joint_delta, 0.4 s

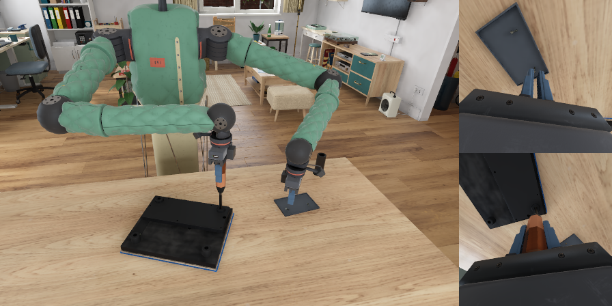R joints 79 14 -85 94 -101 93 15, 737 148 194, 0 -1 -100, -90 44 0, 31. L joints 63 61 -79 101 74 -80 98, 742 411 55, 0 0 -100, 85 -53 0, 9. Torso joints 704. Base. Camera 1530 20 758, -84 17 -51, 19 98 1

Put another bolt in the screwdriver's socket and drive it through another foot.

R497499498498497497499469 L500500500500500500500501 B500500500
